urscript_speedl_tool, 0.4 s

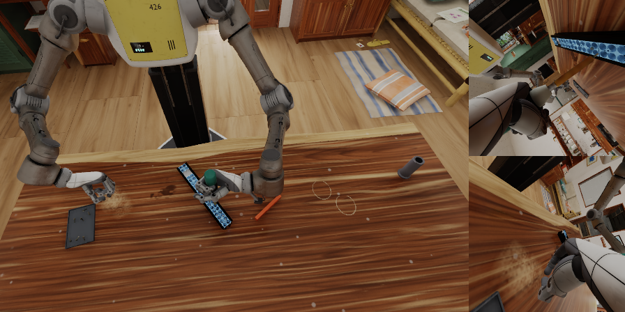R -487 814 372, 27 88 -40, 79 4 61, 0, tips 18 40 122, 19 62 124, 7 47 80, -11 43 71. L -133 668 296, -77 4 -63, 63 -4 -77, 0, tips 22 -63 116, 22 -40 74, 7 -39 73, -10 -35 67. Base. Camera 869, -2 83 56, 100 2 0

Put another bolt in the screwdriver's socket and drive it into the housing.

speedl(in_tool([0.014, -0.099, 0.019, -0.01, 0.68, -0.14]), a=5) # right
rq_move(255) # right
set_thumb([0.000, 0.000, 0.000]) # right
set_index([0.000, 0.000, 0.000]) # right
set_middle([0.000, 0.000, 0.000]) # right
set_ring([0.000, 0.000, 0.000]) # right
speedl(in_tool([0.016, -0.001, 0.002, 0.00, 0.00, 0.00]), a=5) # left
rq_move(255) # left
set_thumb([0.000, 0.000, 0.000]) # left
set_index([0.000, 0.000, 0.000]) # left
set_middle([0.000, 0.000, 0.000]) # left
set_ring([0.000, 0.000, 0.000]) # left
set_base([0.000, 0.000, 0.000])
